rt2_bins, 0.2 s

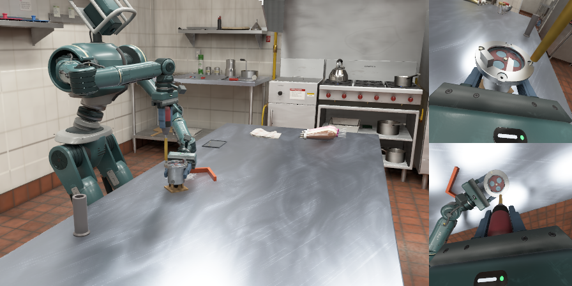R 434 -194 248, 2 -1 -100, -12 -99 0, 36. L 473 -197 60, 13 -94 -30, -99 -14 1, 63. Base. Camera 1095 -1598 553, -31 92 -24, 95 32 1

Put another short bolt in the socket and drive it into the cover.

0 128 128 127 128 128 128 255 128 128 128 128 128 128 133 128 128 128
